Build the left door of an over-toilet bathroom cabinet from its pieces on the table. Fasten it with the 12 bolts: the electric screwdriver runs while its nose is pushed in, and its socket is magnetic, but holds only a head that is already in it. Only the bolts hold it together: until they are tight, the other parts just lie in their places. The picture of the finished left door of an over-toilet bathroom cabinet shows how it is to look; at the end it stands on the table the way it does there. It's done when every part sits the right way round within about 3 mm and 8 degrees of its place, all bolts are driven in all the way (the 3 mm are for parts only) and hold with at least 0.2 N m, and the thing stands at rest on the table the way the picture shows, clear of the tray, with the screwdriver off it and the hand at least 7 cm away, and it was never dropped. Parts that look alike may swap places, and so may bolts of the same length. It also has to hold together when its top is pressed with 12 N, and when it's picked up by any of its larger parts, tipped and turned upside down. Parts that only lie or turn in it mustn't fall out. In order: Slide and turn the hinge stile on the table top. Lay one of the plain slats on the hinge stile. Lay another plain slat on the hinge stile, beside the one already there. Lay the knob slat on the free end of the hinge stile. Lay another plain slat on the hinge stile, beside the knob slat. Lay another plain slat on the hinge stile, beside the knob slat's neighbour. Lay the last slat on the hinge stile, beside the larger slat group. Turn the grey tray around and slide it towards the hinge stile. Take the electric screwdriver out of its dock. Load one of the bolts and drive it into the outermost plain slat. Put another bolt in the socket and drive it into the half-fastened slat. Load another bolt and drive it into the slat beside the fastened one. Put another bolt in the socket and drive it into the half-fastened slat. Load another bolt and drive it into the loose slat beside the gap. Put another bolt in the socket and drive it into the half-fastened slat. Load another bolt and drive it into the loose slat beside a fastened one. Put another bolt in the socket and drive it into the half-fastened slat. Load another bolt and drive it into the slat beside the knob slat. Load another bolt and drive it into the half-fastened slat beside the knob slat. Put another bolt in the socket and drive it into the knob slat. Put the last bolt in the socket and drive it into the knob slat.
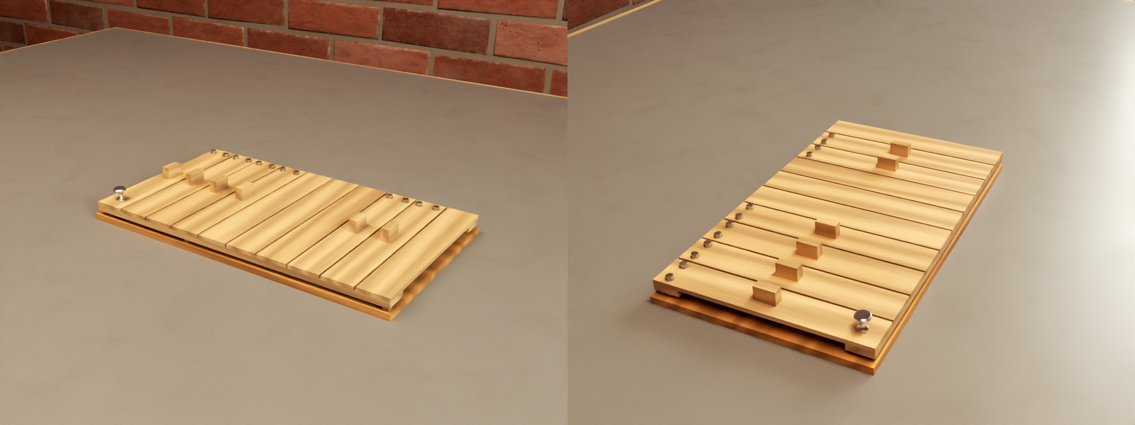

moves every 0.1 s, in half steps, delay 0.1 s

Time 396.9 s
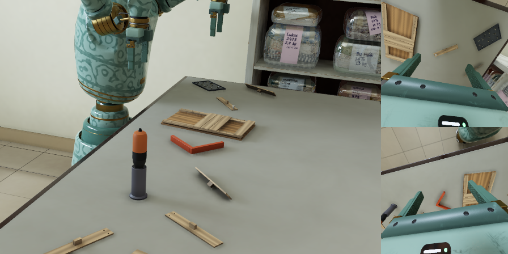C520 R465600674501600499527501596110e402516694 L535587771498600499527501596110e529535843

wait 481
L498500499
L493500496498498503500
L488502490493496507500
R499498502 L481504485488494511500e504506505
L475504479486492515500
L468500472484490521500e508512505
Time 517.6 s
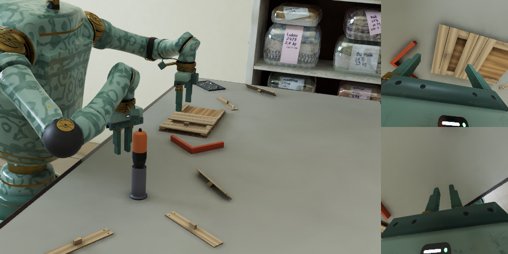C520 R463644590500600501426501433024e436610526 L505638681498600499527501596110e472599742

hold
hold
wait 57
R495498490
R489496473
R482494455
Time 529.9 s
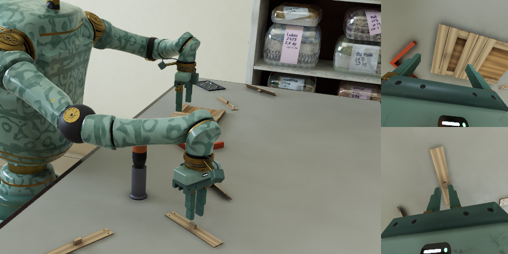C520 R515652516500600501426501433020e444602530 L506638681498600499527501596110e472599743

R499530502
R499520502
hold
R497502501
R498500499498500499480
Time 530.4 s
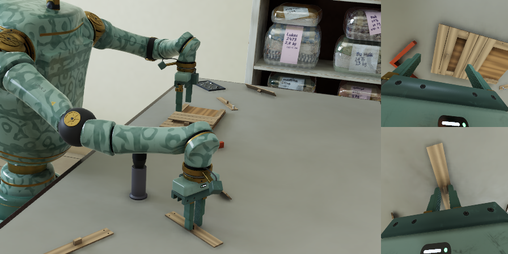C520 R515658516500600501426501433020e444605531 L506638681498600499527501596110e472599743

hold
hold
hold
hold
hold
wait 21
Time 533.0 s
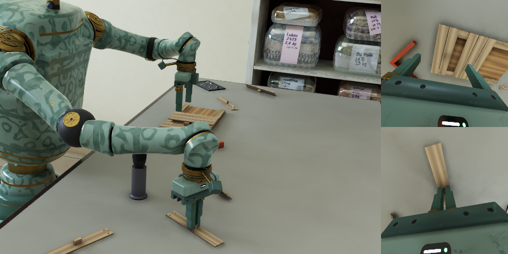C520 R515658516501600500426501433007e444605531 L506638681498600499527501596110e472599743

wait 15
R499496502
R500482500
R498464499
R498446499
R497440501
R497446501
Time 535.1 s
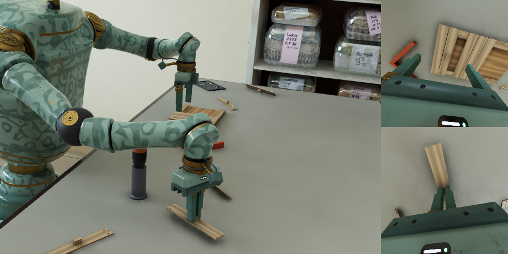C520 R515650516501600500426501433007e443602529 L505638681498600499527501596110e472599743

R497458501
R499476502
hold
hold
hold
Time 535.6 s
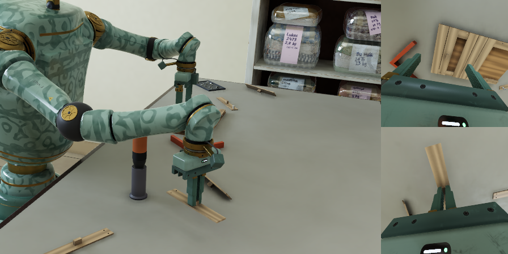C520 R515643516501600500426501433007e444600528 L506638681498600499527501596110e472599743

hold
R498486499e501490503 L497490501e500470507
R498468499e499470509 L497472501e500432512
R497452501501500498500e498448518 L499454502499500497500e496412509
R497444501e499432523 L497446501e492412505
R499446502e502426530 L499446502e490416501
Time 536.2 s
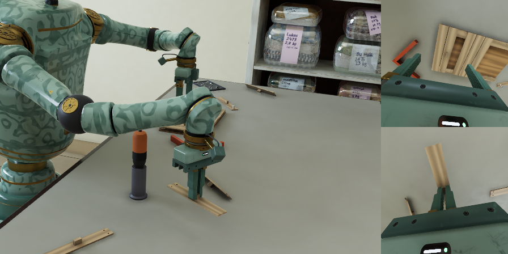C520 R515635516501600501426502433007e444590531 L505631681499600499527501596110e471583744

R500452500e503428533 L500452500e491426499
R499464502e504440531 L500462500e492440497
R499480502e502460525 L500478500499500502500e495460497
R500496500
hold
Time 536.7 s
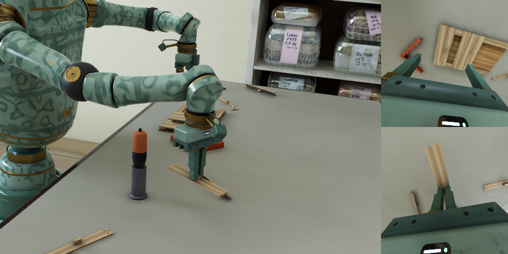C520 R515626516501600501426502433007e445577538 L505622681498600499527502596110e470569744

R501502498499500502500
hold
hold
hold
B500504500
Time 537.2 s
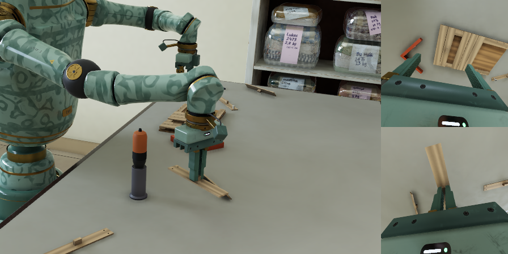C520 R515626516500600501426501433007e446577538 L505622681498600499527502596110e470569744

B500513500
B500524500
L501502506500500500500 B500533500
L499500504 B500541499
B499548499
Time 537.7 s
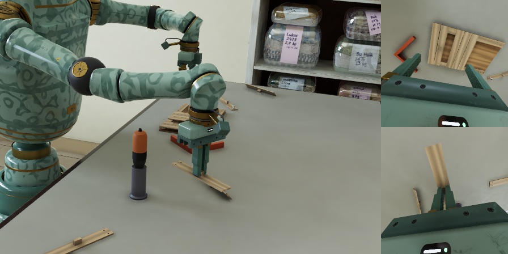C520 R518626527500600501426501433007e449577551 L509622692498600499527501596110e474570757

B499554499
B500557499
B500559499
B499558500
B499555500
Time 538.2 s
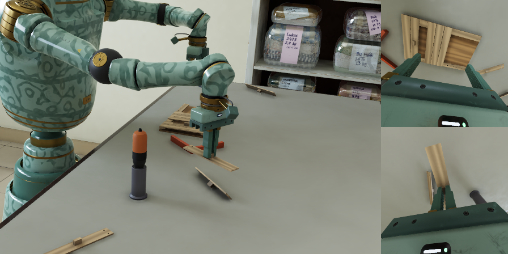C520 R525626552500600501425501433007e455577574 L516622717498600499527501596110e480569780

B500551499
R498498499 B500545499
B500537500
B500528500
B500518500
